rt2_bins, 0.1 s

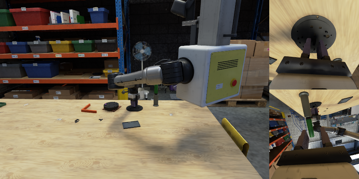R 433 -170 166, 38 82 -43, -91 42 0, 38. L 577 130 35, 0 -1 -100, 37 -93 1, 22. Base. Camera -554 770 583, 83 -47 -31, -50 -86 -3

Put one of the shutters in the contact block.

0 128 128 128 128 128 128 153 128 128 135 128 128 128 196 128 128 128
